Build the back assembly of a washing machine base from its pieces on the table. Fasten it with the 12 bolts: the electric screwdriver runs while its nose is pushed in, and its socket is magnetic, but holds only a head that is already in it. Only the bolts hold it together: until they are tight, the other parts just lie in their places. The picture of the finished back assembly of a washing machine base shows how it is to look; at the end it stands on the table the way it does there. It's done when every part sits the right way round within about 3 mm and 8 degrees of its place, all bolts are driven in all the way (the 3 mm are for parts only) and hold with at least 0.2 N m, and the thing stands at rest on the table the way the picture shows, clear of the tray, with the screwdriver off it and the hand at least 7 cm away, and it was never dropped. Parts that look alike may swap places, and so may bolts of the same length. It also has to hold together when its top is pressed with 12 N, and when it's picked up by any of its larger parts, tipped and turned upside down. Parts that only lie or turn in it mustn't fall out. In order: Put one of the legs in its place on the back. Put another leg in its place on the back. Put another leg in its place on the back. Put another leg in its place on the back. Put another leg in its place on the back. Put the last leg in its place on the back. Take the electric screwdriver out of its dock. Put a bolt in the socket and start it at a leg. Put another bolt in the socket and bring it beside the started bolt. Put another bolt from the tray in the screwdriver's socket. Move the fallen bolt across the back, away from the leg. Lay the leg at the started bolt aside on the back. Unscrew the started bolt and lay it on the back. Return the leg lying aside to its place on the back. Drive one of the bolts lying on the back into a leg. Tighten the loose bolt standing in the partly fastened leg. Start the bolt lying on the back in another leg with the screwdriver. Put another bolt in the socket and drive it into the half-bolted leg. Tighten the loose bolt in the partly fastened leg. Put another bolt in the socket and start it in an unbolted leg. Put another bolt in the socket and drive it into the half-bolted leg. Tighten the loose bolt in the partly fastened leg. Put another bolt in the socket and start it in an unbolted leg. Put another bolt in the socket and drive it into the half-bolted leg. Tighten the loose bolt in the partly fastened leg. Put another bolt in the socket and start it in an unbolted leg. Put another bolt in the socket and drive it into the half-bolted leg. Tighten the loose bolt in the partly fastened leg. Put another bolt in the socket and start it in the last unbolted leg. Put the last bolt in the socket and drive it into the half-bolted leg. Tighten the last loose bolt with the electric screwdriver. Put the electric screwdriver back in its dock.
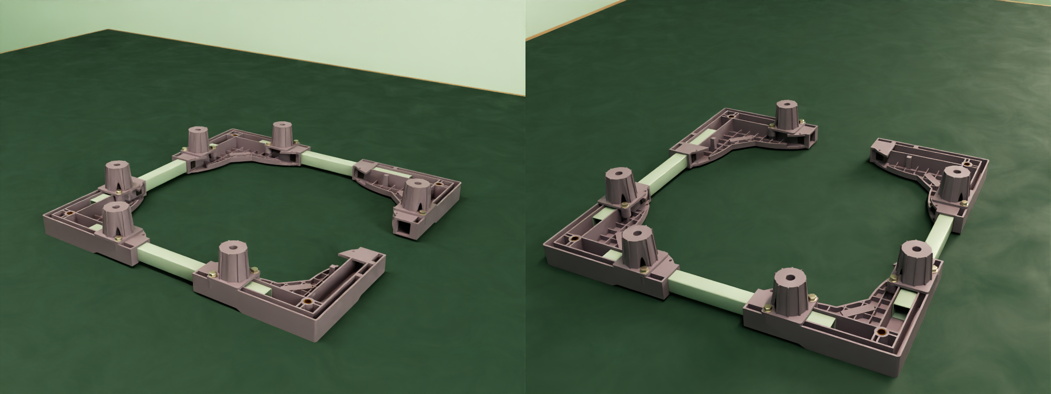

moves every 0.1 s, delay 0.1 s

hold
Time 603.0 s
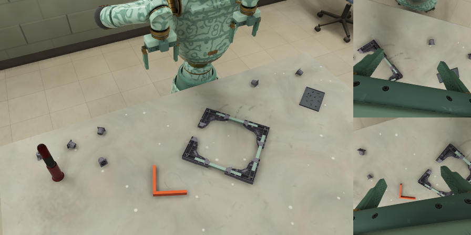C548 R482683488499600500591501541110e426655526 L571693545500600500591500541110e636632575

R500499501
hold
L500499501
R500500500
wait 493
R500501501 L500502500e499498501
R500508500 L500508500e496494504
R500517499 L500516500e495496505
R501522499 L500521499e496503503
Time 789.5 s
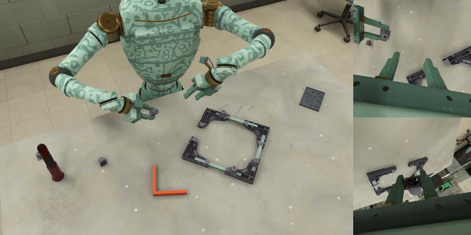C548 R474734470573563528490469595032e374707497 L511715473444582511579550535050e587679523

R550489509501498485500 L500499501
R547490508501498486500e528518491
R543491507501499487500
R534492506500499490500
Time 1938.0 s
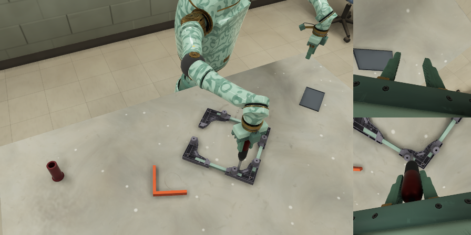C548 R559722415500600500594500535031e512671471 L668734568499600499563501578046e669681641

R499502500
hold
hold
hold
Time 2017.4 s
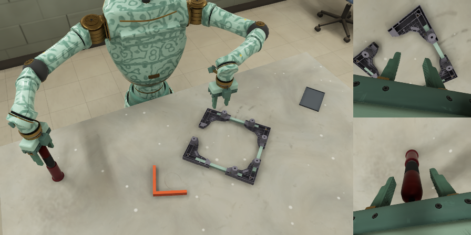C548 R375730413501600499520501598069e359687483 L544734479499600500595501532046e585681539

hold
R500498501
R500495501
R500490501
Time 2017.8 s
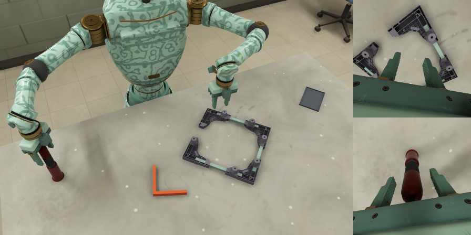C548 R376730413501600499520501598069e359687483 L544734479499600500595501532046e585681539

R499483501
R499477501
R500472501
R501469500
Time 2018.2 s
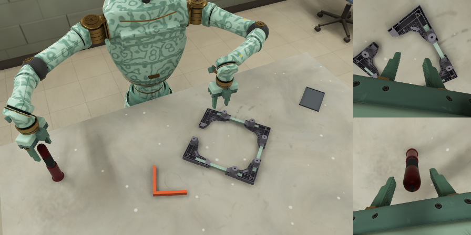C548 R375722413501600499520501598069e359685482 L544734479499600500595501532046e585681539

R500467500
R500468500
R500472500
R501477500
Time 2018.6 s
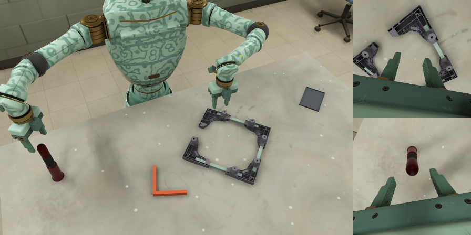C548 R375708413501600499520501598069e361678480 L544734479499600500595501532046e585681539

R500484501
R499490501
R499496501
hold
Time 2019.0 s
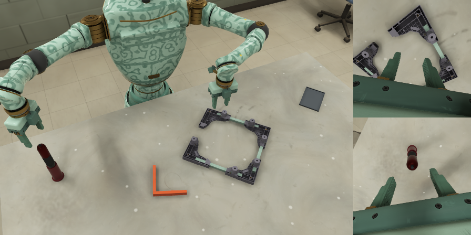C548 R375702413501600499520501598069e363674479 L544734479499600500595501532046e585681539

hold
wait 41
L501498503
L502496508
L505492515
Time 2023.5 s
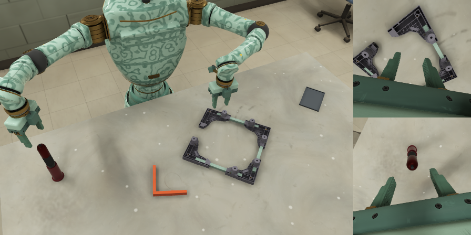C548 R375702413501600499520501598069e363674479 L545733480499600500595501532046e585681540

L507488522
L509483528
L511480533
L511479536
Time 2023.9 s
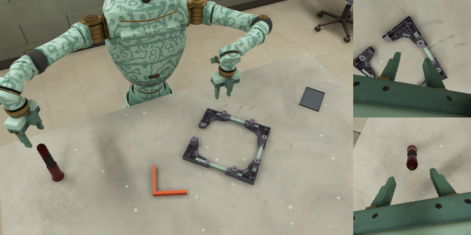C548 R375702413501600499520501598069e363674479 L548728490499600499595501532046e590678548

L511480537
L511482535
L510483531
L507487524
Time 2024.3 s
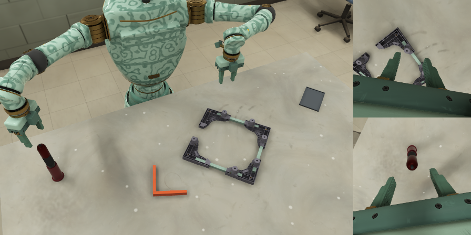C548 R375702413501600499520501598069e363674479 L553719505499600499595502532046e595674562

L505491516
L502495509
L501498504
hold
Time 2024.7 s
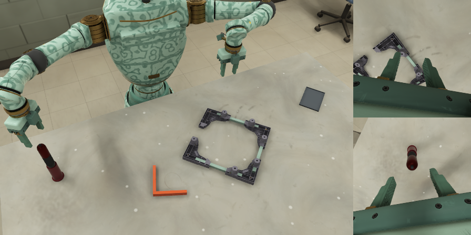C548 R375702413501600499520501598069e363674479 L554716511499600499595501532046e597672569

hold
hold
hold
hold
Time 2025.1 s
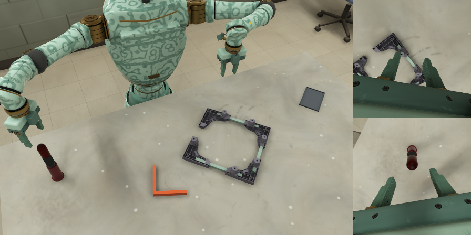C548 R375702413501600499520501598069e363674479 L555716511499600500595501532046e597672570

hold
hold
hold
hold
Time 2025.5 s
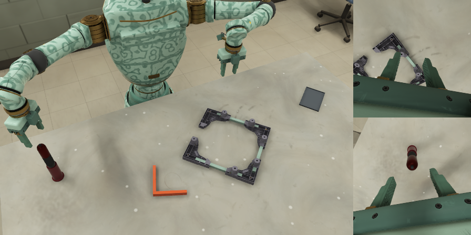C548 R375702413501600499520501598069e363674479 L555716511499600500595501532046e597672570

done
